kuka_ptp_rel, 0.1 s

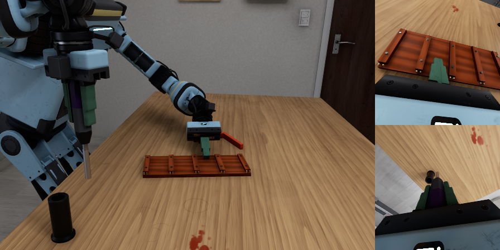R joints 95 103 -61 113 98 -96 -56, 322 -552 256, 1 0 -100, 92 -40 1, 30. L joints 73 5 -71 67 -96 32 -45, 532 -165 23, 17 -85 -50, -98 -19 -1, 0. Torso joints 420. Base. Camera 581 -1079 431, -11 94 -32, 99 12 1

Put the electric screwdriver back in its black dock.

R: PTP_REL {A1 -0.16, A2 2.75, A3 -0.98, A4 1.06, A5 0.62, A6 1.20, A7 -2.21}
R: GRIP(0.0)
L: GRIP(0.1)
